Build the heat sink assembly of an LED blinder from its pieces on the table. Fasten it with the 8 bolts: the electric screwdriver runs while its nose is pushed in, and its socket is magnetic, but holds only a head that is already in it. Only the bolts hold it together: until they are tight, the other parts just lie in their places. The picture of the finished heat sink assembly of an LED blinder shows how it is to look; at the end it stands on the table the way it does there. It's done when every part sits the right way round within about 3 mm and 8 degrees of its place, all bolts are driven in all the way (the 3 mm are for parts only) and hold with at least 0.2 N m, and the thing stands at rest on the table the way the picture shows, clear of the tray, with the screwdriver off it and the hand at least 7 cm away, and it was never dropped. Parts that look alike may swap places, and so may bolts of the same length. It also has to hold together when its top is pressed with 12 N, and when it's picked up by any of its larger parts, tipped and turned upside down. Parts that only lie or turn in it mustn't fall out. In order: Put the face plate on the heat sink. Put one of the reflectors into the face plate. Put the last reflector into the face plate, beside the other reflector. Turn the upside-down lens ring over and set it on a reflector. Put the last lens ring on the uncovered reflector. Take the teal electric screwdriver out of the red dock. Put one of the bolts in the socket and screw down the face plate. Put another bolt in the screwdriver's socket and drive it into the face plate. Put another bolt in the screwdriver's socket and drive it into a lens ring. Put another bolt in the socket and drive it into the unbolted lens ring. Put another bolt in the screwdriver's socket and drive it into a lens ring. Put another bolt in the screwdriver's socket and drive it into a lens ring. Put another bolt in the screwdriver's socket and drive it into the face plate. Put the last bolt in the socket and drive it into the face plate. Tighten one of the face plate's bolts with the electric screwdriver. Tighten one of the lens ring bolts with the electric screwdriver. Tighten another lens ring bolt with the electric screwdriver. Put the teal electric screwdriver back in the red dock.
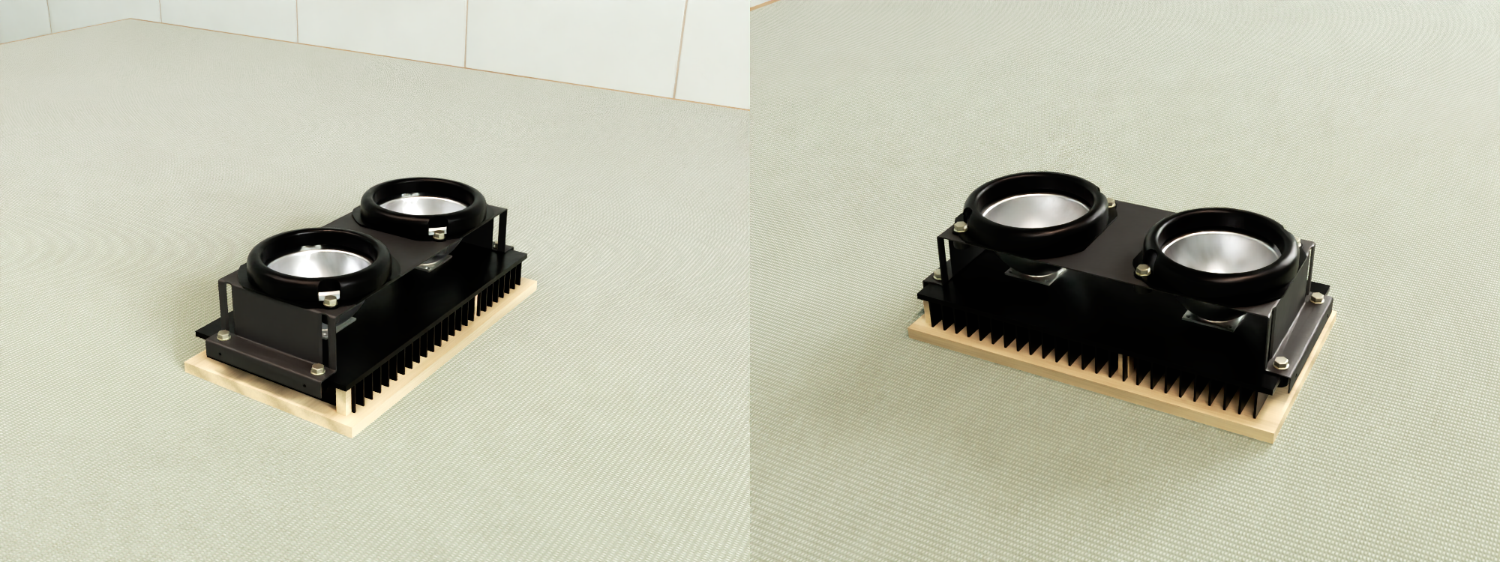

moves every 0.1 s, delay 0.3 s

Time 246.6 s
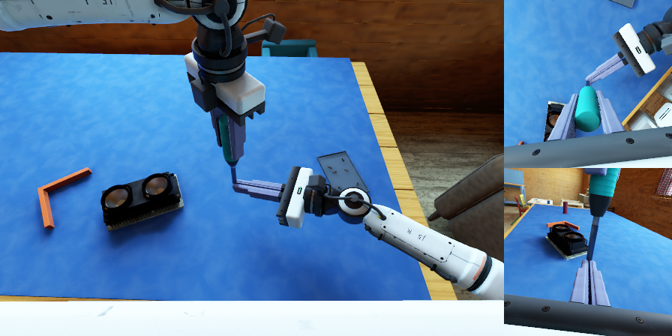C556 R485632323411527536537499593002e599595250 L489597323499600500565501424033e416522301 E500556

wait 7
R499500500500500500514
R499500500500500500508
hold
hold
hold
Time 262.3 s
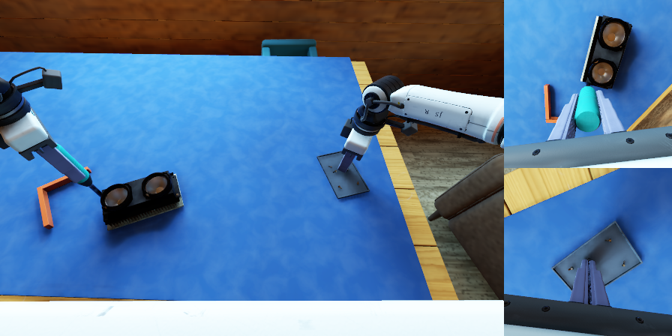C556 R565652351500600499448499414002e598555289 L402616323500600499570499428033e365533259 E500556

hold
hold
hold
hold
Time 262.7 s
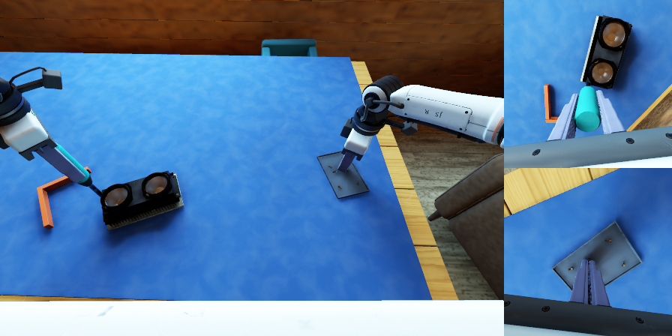C556 R565652351500600499448499414002e598555289 L402616323500600499569499428033e365533259 E500556

hold
hold
hold
hold
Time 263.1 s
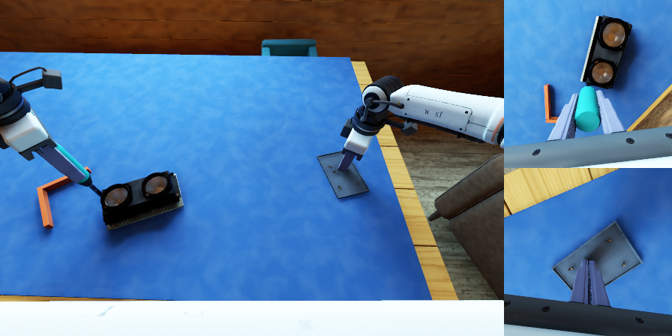C556 R565652351500600499448499414002e598555289 L402616323500600499569499428033e365533259 E500556

hold
hold
hold
hold
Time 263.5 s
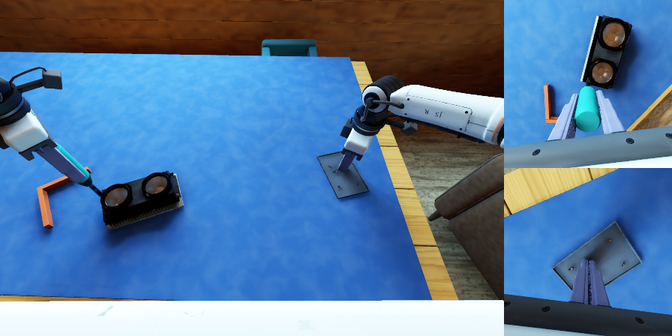C556 R565652351500600499448499414002e598555289 L402616323500600499569499428033e365533259 E500556

hold
hold
hold
hold
